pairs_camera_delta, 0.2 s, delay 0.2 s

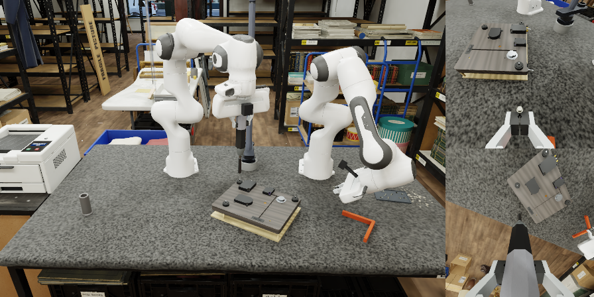R 64 -88 1136, 0 90 43, 92 -17 35, 32. L 453 162 1303, -72 32 61, 49 -39 78, 2. Camera 879, 0 -90 -44

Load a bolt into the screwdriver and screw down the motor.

R: position x=+93 y=+1 z=-9 rotation rx=+0.0 ry=+0.0 rz=-0.5 grip=-10 | L: position x=-65 y=-5 z=-19 rotation rx=+3.3 ry=-17.8 rz=+2.2 grip=+1
